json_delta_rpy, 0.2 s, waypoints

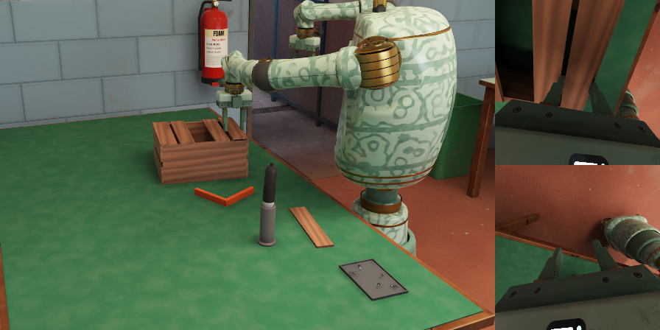R 321 -527 277, 0 0 -100, -93 37 0, 57. L 498 -119 151, 0 0 -100, -89 -46 0, 46. Base. Camera 92 1645 741, 18 -91 -37, -98 -21 2

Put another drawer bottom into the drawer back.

{"right": {"position": {"x": -0.1, "y": 0.3, "z": -0.2}, "rotation": {"roll": -0.2, "pitch": 0.3, "yaw": -0.2}}, "left": {"position": {"x": 0.0, "y": 0.0, "z": 0.1}, "rotation": {"roll": 0.1, "pitch": -0.1, "yaw": -0.5}, "grip": 0.52}, "base": {"forward": 0.0, "left": 0.3, "turn_left": 0.0}}
